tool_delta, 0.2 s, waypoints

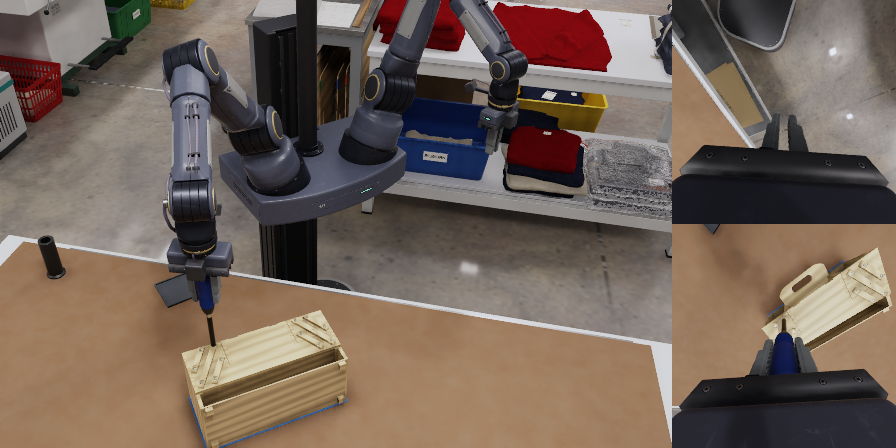R -234 888 907, 0 100 0, 100 0 -10, 30. L 417 874 1444, -1 100 0, 67 1 74, 11. Base. Camera 1186, 1 62 79, 100 -2 0

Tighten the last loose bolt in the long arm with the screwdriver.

R493501485500500500471 L501500500 B500500500
